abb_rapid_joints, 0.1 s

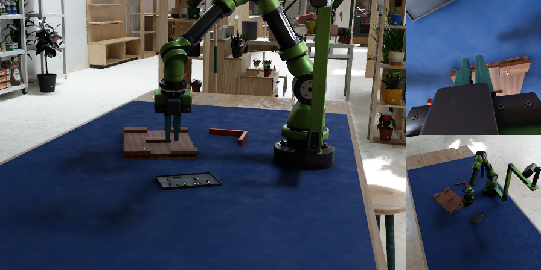R joints -8 25 30 109 -47 66 -71, 341 174 93, 6 -20 -98, 95 31 0, 11. Camera -34 1545 434, 20 -95 -23, -98 -21 2
MoveAbsJ [-8.4,25.1,30.3,109.4,-46.8,66.1,-71.3], vmax, fine, tool0;
g_MoveTo 11.1;

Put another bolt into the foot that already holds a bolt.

MoveAbsJ [-21.9,27.6,30.5,109.3,-61.1,76.7,-63.2], vmax, fine, tool0;
